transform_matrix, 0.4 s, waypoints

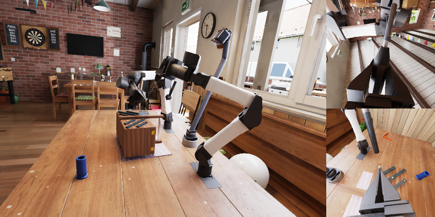R 309 15 295, -24 84 -49, 87 41 27, 1. L 248 55 444, 36 -92 18, 88 39 27, 34. Camera 474 923 483, -28 -93 -24, -96 27 7
right matrix: -0.422 0.874 -0.241 0.309 0.360 0.405 0.840 0.015 0.832 0.268 -0.486 0.295; gripper: 0.001
left matrix: 0.317 0.879 0.356 0.248 -0.062 0.393 -0.917 0.055 -0.946 0.269 0.179 0.444; gripper: 0.034

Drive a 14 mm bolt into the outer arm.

right matrix: -0.422 0.874 -0.241 0.303 0.360 0.405 0.840 0.021 0.832 0.268 -0.486 0.316; gripper: 0.000
left matrix: 0.319 0.878 0.356 0.249 -0.065 0.395 -0.916 0.056 -0.946 0.269 0.183 0.443; gripper: 0.023
